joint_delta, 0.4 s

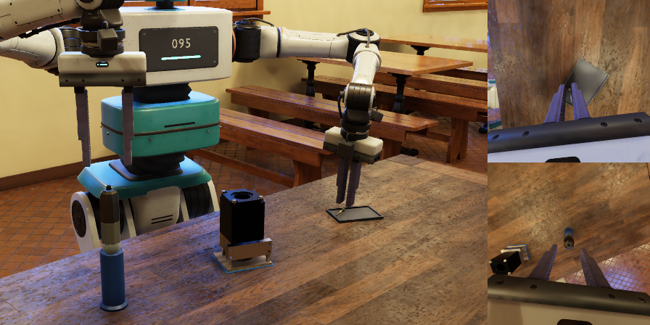R joints 108 50 -91 81 -81 104 -124, 512 -331 1024, 0 0 -100, -42 -91 0, 52. L joints 88 62 -104 109 -92 82 157, 387 315 794, -13 4 -99, 93 35 -11, 14. Torso joints 316. Base. Camera 1440 -697 1311, -79 54 -29, 56 83 2

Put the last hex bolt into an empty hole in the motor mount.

L497498499499496497502500 B500500500
